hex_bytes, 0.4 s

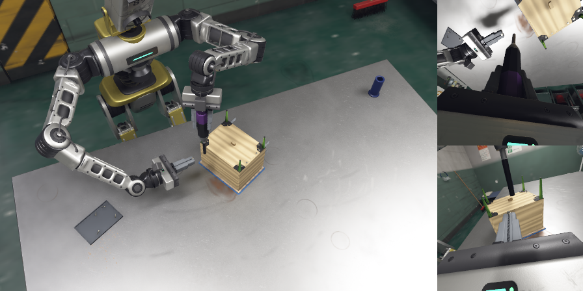R -109 1213 774, 85 9 52, 52 0 -86, 2. L -60 1018 782, -3 95 -30, 99 -1 -12, 34. Base. Camera 2148, -1 82 57, 100 1 0

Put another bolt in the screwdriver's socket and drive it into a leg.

800800800800800800FFF719642815800800800C8F800800800
